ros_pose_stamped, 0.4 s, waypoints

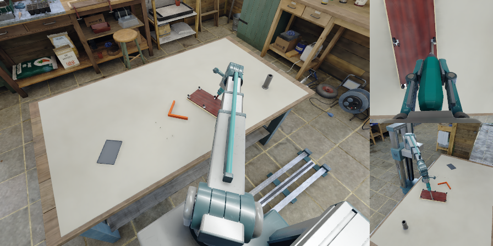R 598 -509 144, 36 -13 -92, 21 -95 22, 28. Base. Camera 18 130 902, 51 -33 -79, -54 -84 0
pose: {position: {x: 0.5976, y: -0.5086, z: 0.1437}, orientation: {x: 0.972, y: 0.125, z: 0.175, w: 0.090}}
gripper: {position: 0.0279}
base: {forward: 0.0000, left: 0.0000, turn_left: 0.000}

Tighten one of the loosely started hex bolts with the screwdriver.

pose: {position: {x: 0.6052, y: -0.5135, z: 0.1507}, orientation: {x: 0.979, y: 0.125, z: 0.143, w: 0.069}}
gripper: {position: 0.0000}
base: {forward: 0.0000, left: -0.0005, turn_left: 0.000}
